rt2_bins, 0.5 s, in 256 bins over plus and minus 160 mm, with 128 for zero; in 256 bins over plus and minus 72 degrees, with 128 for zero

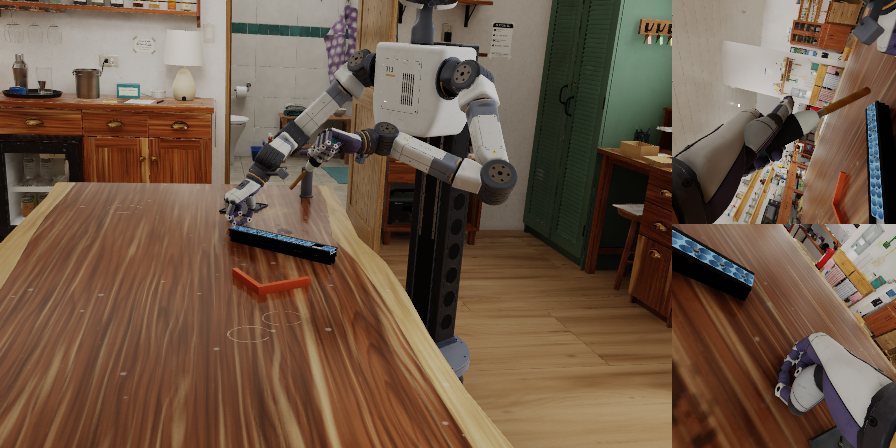R 612 -144 -5, 3 1 -100, 100 -5 3, 0, tips 18 41 105, 19 54 107, 7 45 63, -10 43 56, -22 42 51. L 569 134 228, 81 20 -54, -53 65 -55, 0, tips 67 -95 78, 21 -31 80, 6 -26 65, -12 -25 57, -27 -27 51. Base. Camera 1687 1488 574, -64 -72 -28, -76 65 5

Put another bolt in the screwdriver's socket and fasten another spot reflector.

0 129 128 160 140 128 132 255 128 128 128 128 128 128 128 128 128 128 128 128 128 128 128 160 64 106 128 128 128 255 128 128 128 128 128 128 128 128 128 128 128 128 128 128 128 128 128 128
